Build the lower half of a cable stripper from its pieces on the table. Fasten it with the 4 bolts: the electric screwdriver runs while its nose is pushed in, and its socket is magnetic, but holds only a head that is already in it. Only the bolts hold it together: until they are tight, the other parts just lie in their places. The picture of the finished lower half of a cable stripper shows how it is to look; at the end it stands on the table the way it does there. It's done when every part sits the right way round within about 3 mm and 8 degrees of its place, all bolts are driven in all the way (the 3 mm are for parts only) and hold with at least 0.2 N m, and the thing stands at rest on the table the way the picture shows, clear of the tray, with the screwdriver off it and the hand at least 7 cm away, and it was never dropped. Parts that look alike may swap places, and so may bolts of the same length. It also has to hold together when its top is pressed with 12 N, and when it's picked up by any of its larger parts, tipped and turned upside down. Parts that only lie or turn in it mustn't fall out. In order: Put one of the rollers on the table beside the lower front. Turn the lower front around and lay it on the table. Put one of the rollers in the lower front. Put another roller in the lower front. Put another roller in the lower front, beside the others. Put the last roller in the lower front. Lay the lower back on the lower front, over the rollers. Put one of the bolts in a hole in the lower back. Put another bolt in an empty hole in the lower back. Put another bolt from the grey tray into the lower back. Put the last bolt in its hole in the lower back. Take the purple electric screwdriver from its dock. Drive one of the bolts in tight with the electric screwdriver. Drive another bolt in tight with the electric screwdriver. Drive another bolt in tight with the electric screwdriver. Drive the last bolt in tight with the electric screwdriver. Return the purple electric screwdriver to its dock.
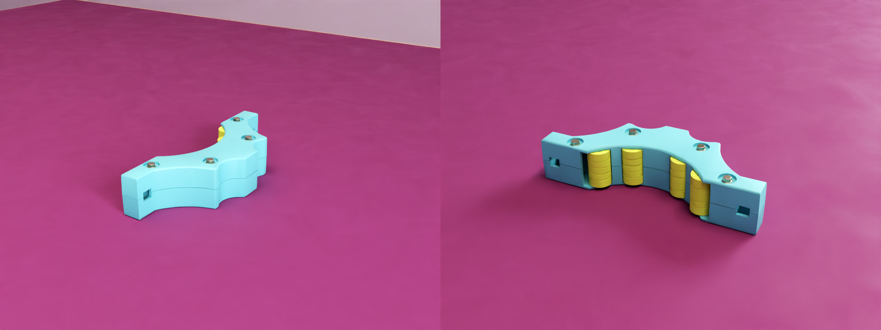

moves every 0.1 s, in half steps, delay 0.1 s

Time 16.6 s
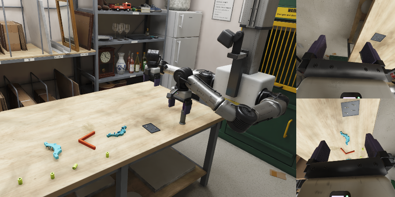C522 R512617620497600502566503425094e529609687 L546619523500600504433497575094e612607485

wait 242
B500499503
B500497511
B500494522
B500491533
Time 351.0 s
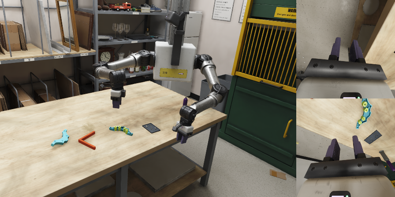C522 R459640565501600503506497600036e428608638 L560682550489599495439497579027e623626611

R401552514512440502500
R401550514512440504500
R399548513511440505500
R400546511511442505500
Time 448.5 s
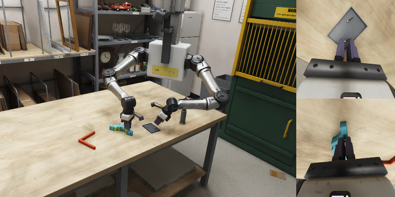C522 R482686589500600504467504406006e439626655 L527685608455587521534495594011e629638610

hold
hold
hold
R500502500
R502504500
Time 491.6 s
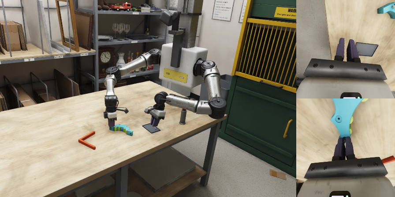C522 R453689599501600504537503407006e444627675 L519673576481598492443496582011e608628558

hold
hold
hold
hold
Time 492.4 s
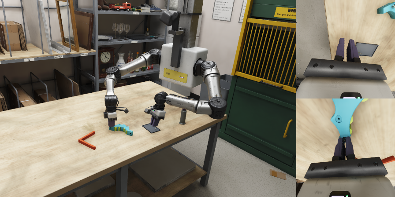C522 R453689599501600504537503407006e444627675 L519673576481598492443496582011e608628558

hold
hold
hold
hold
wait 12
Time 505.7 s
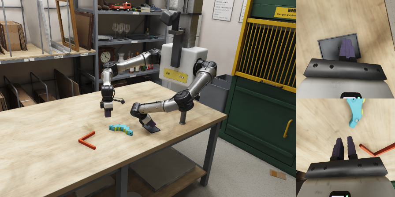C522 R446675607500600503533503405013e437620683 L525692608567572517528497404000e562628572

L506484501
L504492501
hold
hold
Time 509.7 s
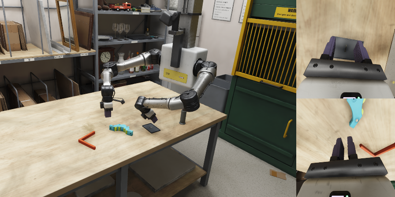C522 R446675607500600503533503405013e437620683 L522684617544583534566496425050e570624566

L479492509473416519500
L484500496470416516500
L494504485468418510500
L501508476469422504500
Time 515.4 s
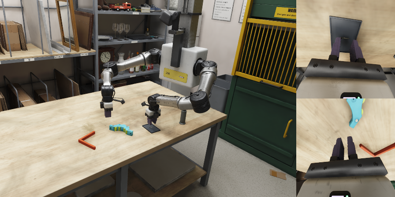C522 R446675607500600503533503405013e437620683 L520690614500600507579495562027e583622561

L508488503490414487500e485508506
L508490503492414485500
L506488503494414485500
L507486505498412484500
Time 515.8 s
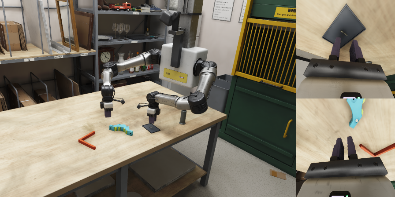C522 R446675607500600503533503405013e437620683 L520687615508600502526496597027e580625562

L509486505500412484500e497512506
L509488507502416484500
L507496507504424486500
L505508505505436489500
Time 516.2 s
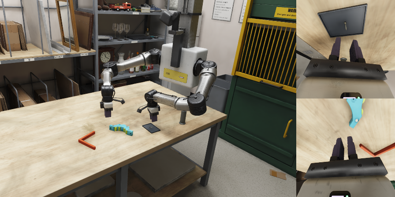C522 R446675607500600503533503405013e437620683 L521685616516598510462497593027e580628563

L503518504505454493500
L502524502503470494500
L500524500500486498500
L500518500500496500500
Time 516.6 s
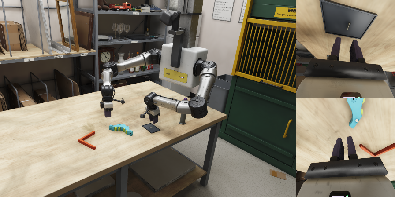C522 R446675607500600503533503405013e437620683 L521689616518597518435498576027e582633564

L500510500
hold
L500500500
hold
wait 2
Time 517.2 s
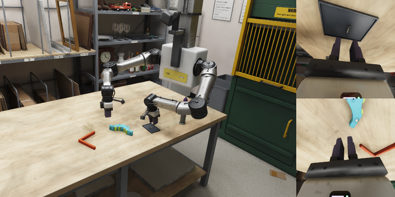C522 R446675607500600503533503405013e437620683 L521691616517597518435498576027e583634565

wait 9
L500502500500502500484
L500510500500506500500
L500516500500510500500
L500518500500510500500
L500518500500506500500
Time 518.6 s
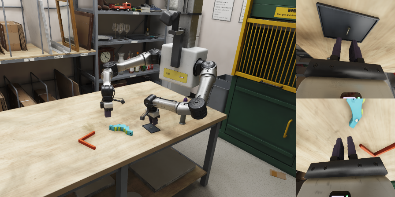C522 R446675607500600503533503405013e437620683 L521693616518597517438497579019e582635565

L500516500500504500500
L500514500
L500510500
L500508502
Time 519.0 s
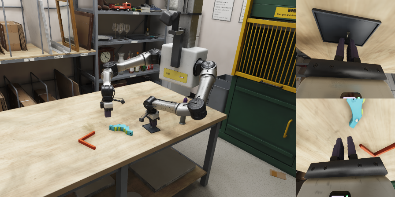C522 R446675607500600503533503405013e437620683 L521696616519597517441498581011e582636566

L500506502
L500506502
L500504500
L500504500
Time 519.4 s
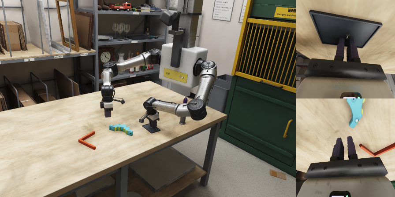C522 R446675607500600503533503405013e437620683 L521698616519597517441497581011e582637566

L500504500
L500504502500500500489
hold
hold
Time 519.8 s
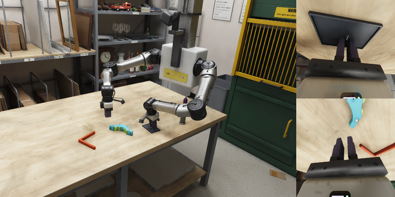C522 R446675607500600503533503405013e437620683 L521698616519597517441497581011e582637567

hold
hold
hold
hold
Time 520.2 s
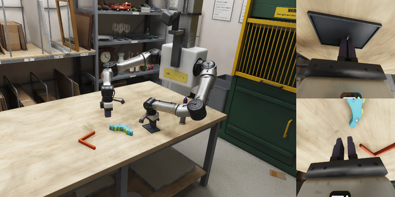C522 R446675607500600503533503405013e437620683 L521698617518597517441497581002e582637567

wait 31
R502500500502500500507 L502502498
R514500502502500496500 L502496498e501492496
R528502504503500492500 L502488498
R552504505504500484500 L502478498500500502500
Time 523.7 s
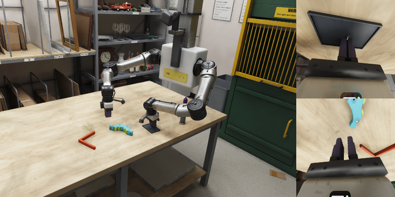C522 R447675607501600504533504406018e437620683 L521698616519597517441497581002e582637566

R574506507507498477500 L501472496497502506500
R598508506510498471500 L501472494490506515500
R612506506512498467500 L501478494482510528500
R618506507512498465500 L501490492474516545500
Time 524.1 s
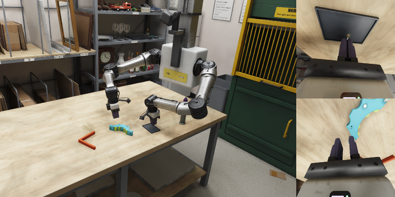C522 R461676608517598509534503406020e439623681 L521692616513598513443497582002e583634565

R616504507513498463500 L501500494469520556500
R614504507513498463500 L501502496470520559500
R614506507512498465500 L499502496475518553500e551514494
R608510510512498469500 L500500498481514540500
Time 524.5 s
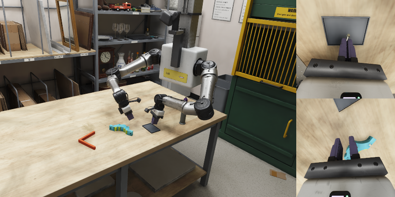C522 R486676609542589519536503407020e444631677 L522691615476597493456496590002e592634562

R595514514509498473500 L500498500489510527500
R575518514507498479500
R555520511506498487500 L498500500499502504500
R533518506503500492500
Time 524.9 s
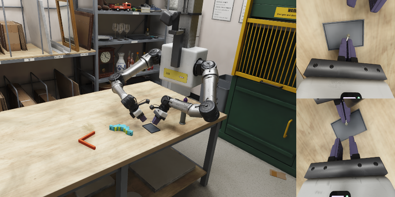C522 R506679612558577526538502408020e450640674 L522691615455588487464496593002e599637562

R518516502 L500500498
hold
hold
R500500500
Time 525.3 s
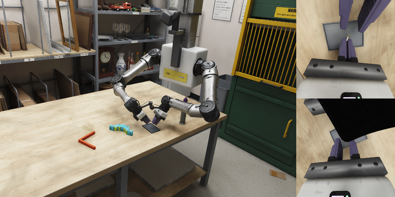C522 R511682612560575527538502408020e453643673 L522691614455588487464495593002e599636562

R500500500
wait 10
R500500500500500500492
R504504501
R510508501
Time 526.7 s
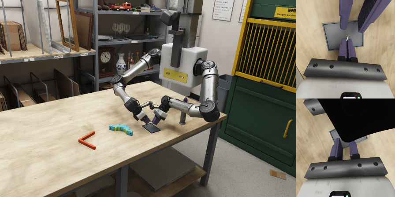C522 R511682612560575527538502408020e453643673 L522691614455588487464495593002e599637562

R514510504
R514510504
R510510503
R508508501
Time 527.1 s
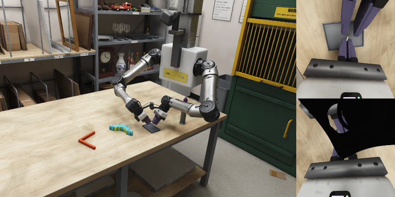C522 R513684613560575527538502408012e454644673 L522691614455588487464495593002e599637562

R506506501
R504506501
R504504502
R504502502
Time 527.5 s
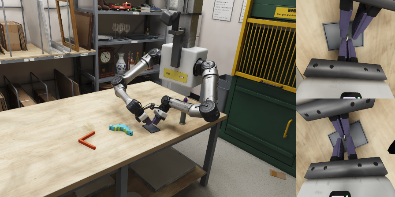C522 R515686613560575527538502408012e454645673 L522691614455588487464495593002e599637562

hold
hold
R500500498500500500488
hold
hold
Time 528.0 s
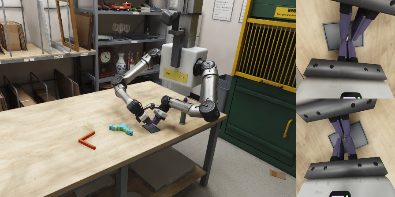C522 R515686613560575527538502408012e454645673 L522691614455588487464495593002e599637562

hold
hold
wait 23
L500500500498500500515
L500500500498500500509
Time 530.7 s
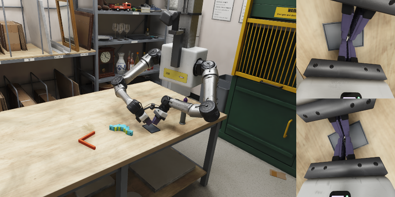C522 R515686613560575527538502408006e454645673 L522691614455588487464495593002e599637562

hold
hold
hold
R498496500 L502496502
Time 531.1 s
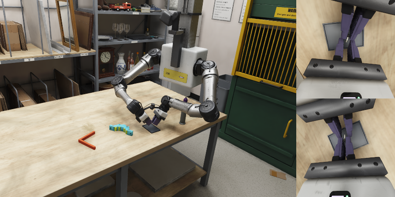C522 R515686613560575527538502408006e454645673 L522691614455588486464496593011e599637562

R494492499 L504490502
R486484496498496502500 L510482503
R479480493497492506500 L514476504
R457478490494480513500 L512480504
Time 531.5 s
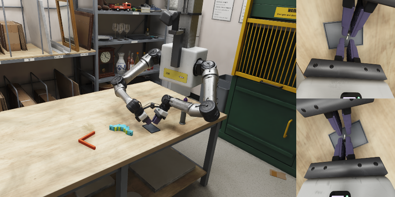C522 R514684613560576527539502408006e454644673 L523689615455588486464496593011e599636562

R433480487489468521500 L508486503
R409484484482452528500 L504492501
R394486480475438535500
R386488477467432536500
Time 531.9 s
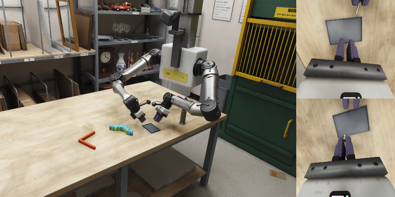C522 R500680610541585532560501420006e451635669 L525685616455588486464496593011e600635561

R382490475461430533500 L500500500
R388496474460432525500
R401504473461438519500
R424512478468452514500
